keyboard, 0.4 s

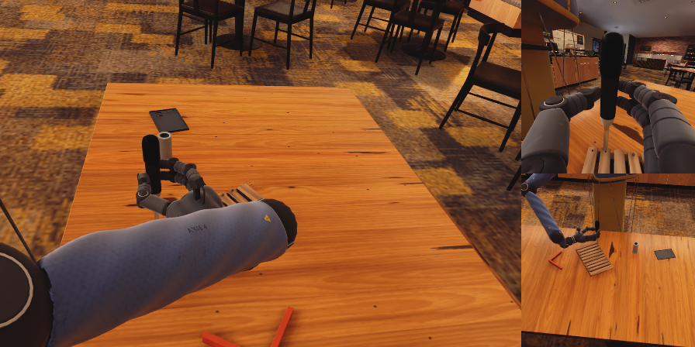R -167 530 695, -71 -1 70, 70 -1 71, 23, tips 0 -22 176, 15 24 178, -15 24 178. Base. Camera 708, 6 58 81, 100 -10 0

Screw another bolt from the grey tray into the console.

> d6 w6 x15
